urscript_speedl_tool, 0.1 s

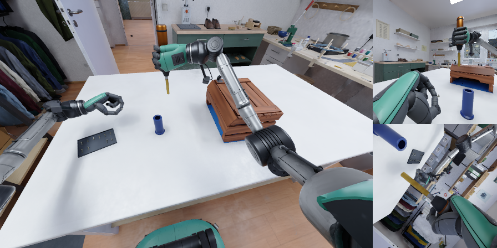R -108 188 501, -69 15 71, -69 16 -71, 0, tips 35 63 103, 20 37 68, 5 35 68, -9 32 64, -22 31 62. L -262 371 419, 83 55 0, -35 53 -77, 0, tips 17 -39 106, 19 -52 108, 7 -44 64, -10 -42 58, -21 -41 52. Base. Head -14 37. Camera 1244, 3 74 68, 100 -4 0

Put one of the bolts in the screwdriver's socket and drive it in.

speedl(in_tool([0.000, 0.000, 0.000, 0.00, 0.00, 0.00]), a=5) # right
rq_move(255) # right
set_thumb([0.000, 0.000, 0.000]) # right
set_index([0.000, 0.000, 0.000]) # right
set_middle([0.000, 0.000, 0.000]) # right
set_ring([0.000, 0.000, 0.000]) # right
set_little([0.000, 0.000, 0.000]) # right
speedl(in_tool([0.031, -0.138, 0.050, 0.82, 0.21, -0.48]), a=5) # left
rq_move(255) # left
set_thumb([-0.002, -0.011, -0.007]) # left
set_index([0.000, 0.000, 0.000]) # left
set_middle([0.000, 0.000, 0.000]) # left
set_ring([0.000, 0.000, 0.000]) # left
set_little([0.000, 0.000, 0.000]) # left
set_base([0.000, 0.000, 0.00])
set_head([0.00, 0.00])
